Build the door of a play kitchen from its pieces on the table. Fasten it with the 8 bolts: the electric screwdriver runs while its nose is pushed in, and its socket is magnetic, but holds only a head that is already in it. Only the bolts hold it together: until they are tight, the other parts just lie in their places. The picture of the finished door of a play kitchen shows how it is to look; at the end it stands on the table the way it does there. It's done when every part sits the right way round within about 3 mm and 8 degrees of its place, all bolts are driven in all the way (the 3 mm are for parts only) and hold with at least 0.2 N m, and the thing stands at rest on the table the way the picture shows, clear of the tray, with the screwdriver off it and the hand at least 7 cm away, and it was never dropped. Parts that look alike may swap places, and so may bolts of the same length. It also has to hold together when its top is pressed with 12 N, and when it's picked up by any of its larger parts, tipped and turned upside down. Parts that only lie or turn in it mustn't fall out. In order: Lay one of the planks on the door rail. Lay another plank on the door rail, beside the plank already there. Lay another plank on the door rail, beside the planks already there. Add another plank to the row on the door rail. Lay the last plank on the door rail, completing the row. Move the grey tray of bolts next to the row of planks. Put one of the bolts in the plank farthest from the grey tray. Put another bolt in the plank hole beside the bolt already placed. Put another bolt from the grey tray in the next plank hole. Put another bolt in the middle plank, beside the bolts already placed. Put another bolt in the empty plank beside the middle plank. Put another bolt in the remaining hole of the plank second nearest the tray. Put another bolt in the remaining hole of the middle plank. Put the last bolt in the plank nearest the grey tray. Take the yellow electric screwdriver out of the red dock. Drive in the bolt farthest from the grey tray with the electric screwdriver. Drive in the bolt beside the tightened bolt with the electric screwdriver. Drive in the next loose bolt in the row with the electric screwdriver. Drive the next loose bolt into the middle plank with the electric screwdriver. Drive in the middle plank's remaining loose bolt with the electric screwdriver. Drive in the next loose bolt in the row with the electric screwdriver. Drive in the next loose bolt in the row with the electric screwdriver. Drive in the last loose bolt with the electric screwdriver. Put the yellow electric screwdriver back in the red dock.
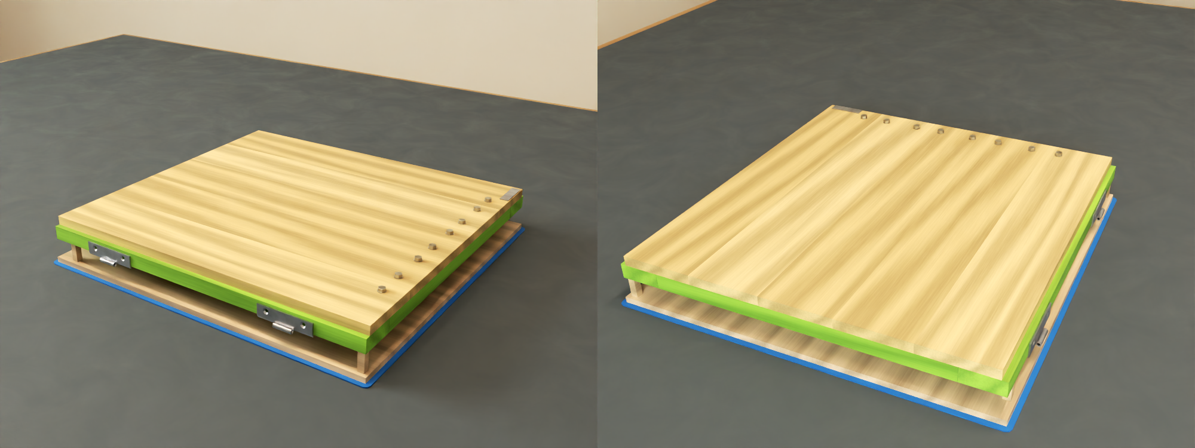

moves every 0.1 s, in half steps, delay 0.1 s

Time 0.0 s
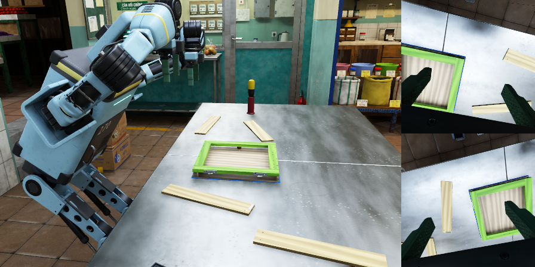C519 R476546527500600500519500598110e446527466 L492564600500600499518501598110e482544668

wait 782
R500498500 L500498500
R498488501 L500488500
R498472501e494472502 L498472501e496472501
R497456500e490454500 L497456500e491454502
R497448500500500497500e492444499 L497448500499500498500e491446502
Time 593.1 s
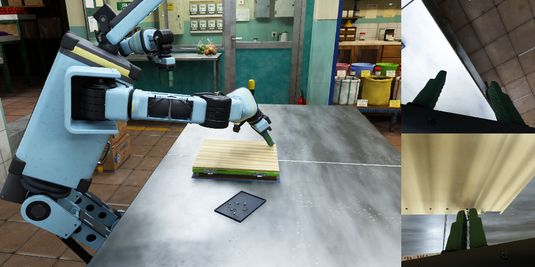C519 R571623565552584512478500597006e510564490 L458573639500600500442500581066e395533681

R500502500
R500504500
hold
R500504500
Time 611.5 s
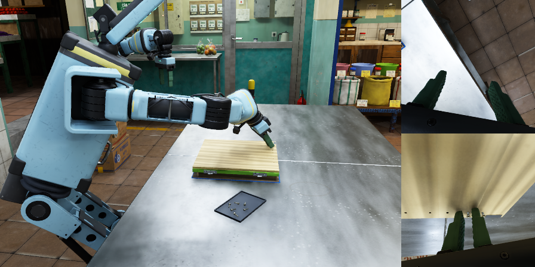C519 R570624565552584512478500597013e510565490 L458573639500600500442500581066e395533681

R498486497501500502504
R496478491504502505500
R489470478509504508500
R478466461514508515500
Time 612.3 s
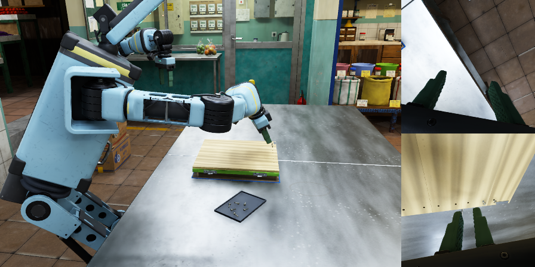C519 R564614553539590522488481598017e510561471 L458573639500600500442500581066e395533681

R453486415523520540506
R453490415521520542500
R455496414521522544500e466500418
R455500414519522546500
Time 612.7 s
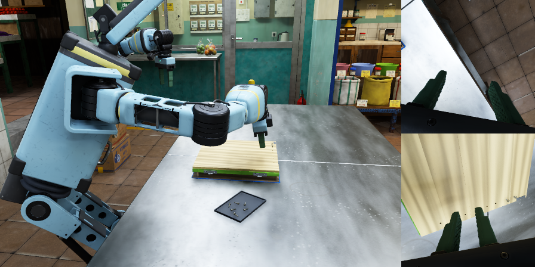C519 R554610534516593534511464593023e504562450 L458573639500600500442500581066e395533681

R454502412517520545500
R452506411514520545500
R452512411511520547504
R455516411509518548500
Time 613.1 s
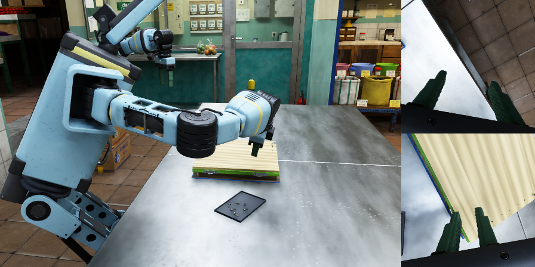C519 R545611515493589544538461584023e496563434 L458573639500600500442500581066e395533681

R457520413508516547500
R455526414505516546497
R455530414502516546500
R457534417499514546500
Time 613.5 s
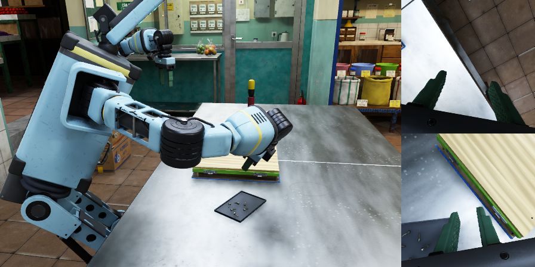C519 R535615495469580552560474576026e488564425 L458573639500600500442500581066e395533681

R465538427500510540500
R471544442500508533500
R481544459498506524500
R490542477498502514500
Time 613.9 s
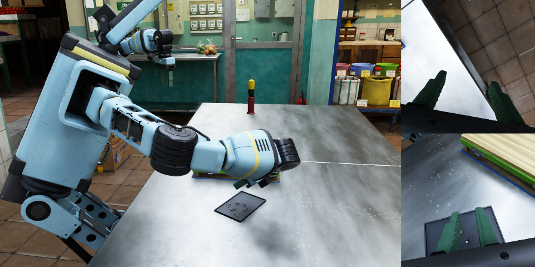C519 R527623479451568556572494569024e484567422 L458573639500600500442500581066e395533681

R496534491499500506500e506508508
R498524497
R499512498
hold
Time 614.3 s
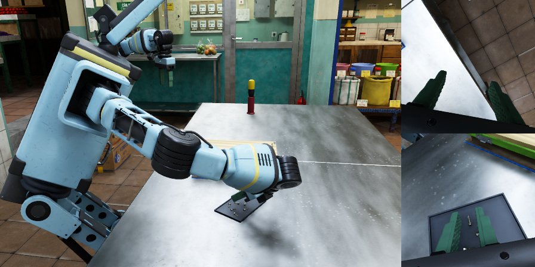C519 R526630476448564556573500569024e485569423 L458573639500600500442499581066e395534681

R500502500
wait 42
R500500500500500500490
R499502498500494500500
R499506498501490502500
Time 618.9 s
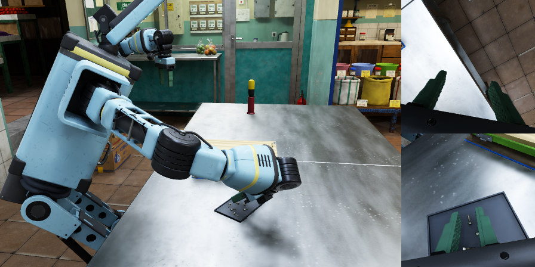C519 R525631476448565556573500569023e485570423 L458573639500600500442500581066e395534681

R502508499501490502500
R500510500500492500500
R500508500
R499508498
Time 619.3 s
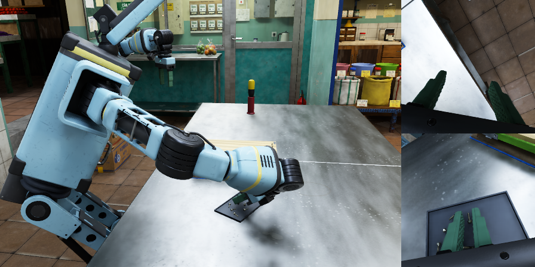C519 R526633476444564552568500574014e487571426 L458573639500600500442500581066e395534681

R500508500
R500506500
R500504500
hold
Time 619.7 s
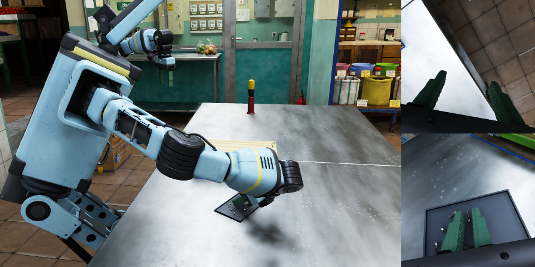C519 R525634476444564552567500574014e487572426 L458573639500600500442500581066e395534681

hold
hold
R500500500
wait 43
R500500500500500500486
hold
hold
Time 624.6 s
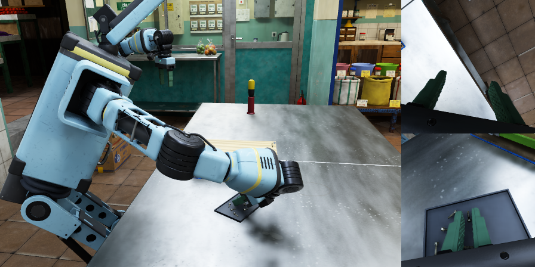C519 R525634476444564552568500574007e487572426 L458573639500600500442500581066e395534681

hold
hold
R500496500
R501490502
R504480505500500497500
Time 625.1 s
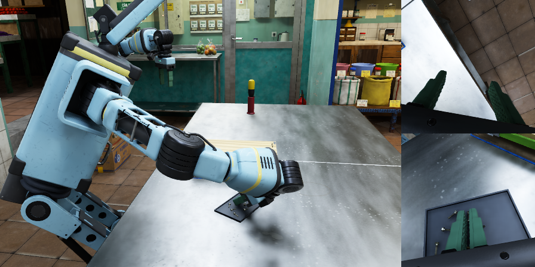C519 R525634476444564552568500574006e487572426 L458573639500600500442500581066e395534681

R508470514501498492500
R516460531501496482500
R523454548501494474500
R533454563501490464500
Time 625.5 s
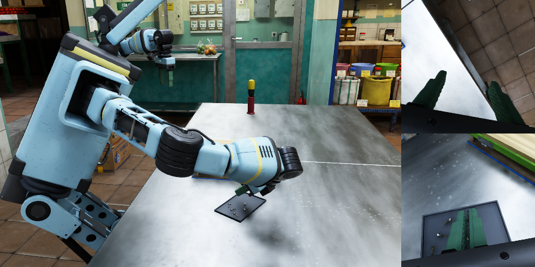C519 R528627480449569551566493575006e487569425 L458573639500600500442499581066e395534681

R538458574501488459500
R543462580501486454500
R545468579498484454500
R545470583497484452500
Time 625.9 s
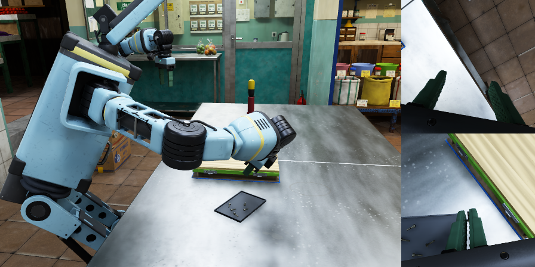C519 R536618497468582547552474581006e490566427 L458573639500600500442499581066e395534681

R545474586494482452500
R545478586491480452500e537486545
R548484587488480451500
R548488584487480452500
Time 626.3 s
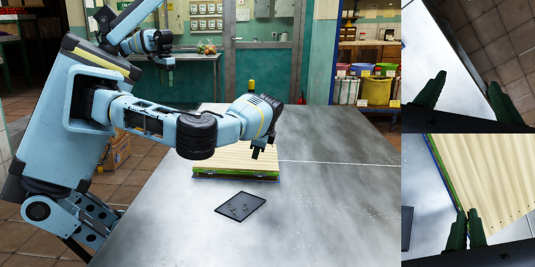C519 R546612516494592540528464589006e497564436 L458573639500600500442499581066e396534681

R547494585483480455500
R548500587481480454500
R548506587478480454500
R547514585475480456500
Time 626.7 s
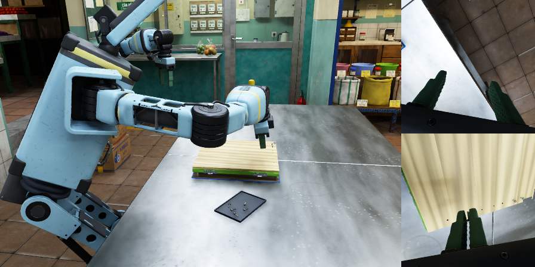C519 R557611535521593529501470595006e505562450 L458573639500600501442499581066e396534681

R544520582474480459500
R541526574475482464500
R536532561478486471500
R527534542484490479500
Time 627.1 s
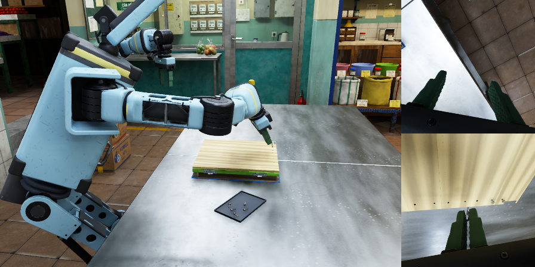C519 R566616552544588517481491598006e510562471 L458573639500600501442499581066e396534681

R515532524489494486500
R507524510
R501516502
hold
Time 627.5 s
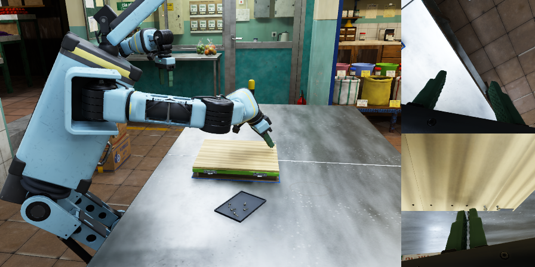C519 R569621557551585513477499597006e510564480 L458573639500600500442499581066e396534681

hold
hold
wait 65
R500504500
R500506500
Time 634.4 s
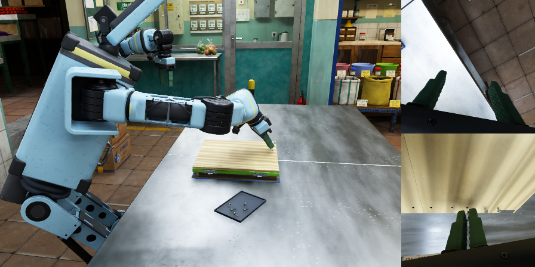C519 R569622557551585513477499597006e510565480 L458573639500600500442500581066e396534681

R500506500
R500506500
R500506500
R502504499
